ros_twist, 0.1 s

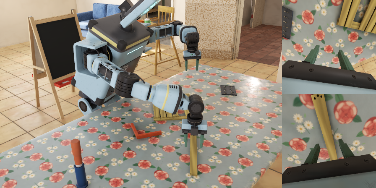R 643 -290 41, 1 0 -100, 94 35 1, 58. L 388 343 161, 0 0 -100, -87 -50 0, 58. Base. Camera 994 -1318 810, -47 77 -43, 86 50 -4

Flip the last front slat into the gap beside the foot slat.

right_twist: {linear: {x: 0.003, y: -0.003, z: -0.057}, angular: {x: 0.00, y: 0.00, z: 0.00}}
right_gripper: {position: 0.058}
left_twist: {linear: {x: 0.000, y: 0.000, z: 0.000}, angular: {x: 0.00, y: 0.00, z: 0.00}}
left_gripper: {position: 0.058}
cmd_vel: {linear: {x: 0.000, y: 0.000}, angular: {z: 0.00}}
